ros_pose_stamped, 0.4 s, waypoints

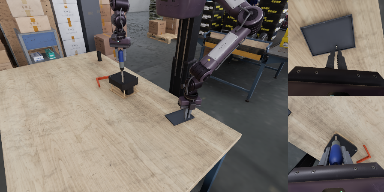R 483 -13 1045, -1 0 -100, 71 -71 0, 30. L 333 400 800, 0 0 -100, -86 50 0, 8. Base. Camera 962 785 1394, -53 -64 -55, -78 63 1
right_pose: {position: {x: 0.4831, y: -0.0130, z: 1.0447}, orientation: {x: 0.923, y: 0.384, z: -0.003, w: 0.000}}
right_gripper: {position: 0.0300}
left_pose: {position: {x: 0.3330, y: 0.3996, z: 0.8002}, orientation: {x: 0.499, y: -0.867, z: 0.001, w: 0.001}}
left_gripper: {position: 0.0078}
base: {forward: 0.0000, left: 0.0000, turn_left: 0.000}

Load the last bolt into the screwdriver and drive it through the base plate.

right_pose: {position: {x: 0.4805, y: -0.0146, z: 1.0417}, orientation: {x: 0.923, y: 0.384, z: -0.003, w: 0.000}}
right_gripper: {position: 0.0000}
left_pose: {position: {x: 0.3275, y: 0.3920, z: 0.7946}, orientation: {x: 0.506, y: -0.862, z: -0.003, w: 0.003}}
left_gripper: {position: 0.0089}
